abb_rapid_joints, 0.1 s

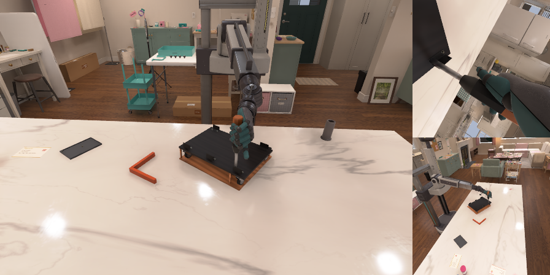R joints -6 77 179 -77 -24 1, 880 -22 193, 53 -79 -30, 82 57 -8, 0, tips 64 96 79, 21 41 86, 5 33 79, -11 31 73, -28 39 71. Torso joints 685. Base. Camera 1474 -27 573, -85 -8 -52, -9 100 -1
MoveAbsJ [-6.1,77.0,178.9,-77.5,-23.6,0.9], vmax, fine, tool0;
g_MoveTo 0.0;
Set_thumb [64.5,96.1,78.6];
Set_index [21.0,41.0,86.1];
Set_middle [4.8,32.7,78.6];
Set_ring [-11.1,30.8,72.5];
Set_little [-27.9,38.9,71.3];
Set_torso [685.2];
Set_base [0.0,0.0,0.0];

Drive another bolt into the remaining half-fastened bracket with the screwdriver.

MoveAbsJ [-6.2,77.0,178.6,-78.0,-23.7,1.1], vmax, fine, tool0;
Set_thumb [64.2,95.5,79.8];
Set_index [21.1,39.2,80.7];
Set_middle [5.1,32.7,71.2];
Set_ring [-10.9,31.0,68.2];
Set_little [-27.9,38.3,69.1];
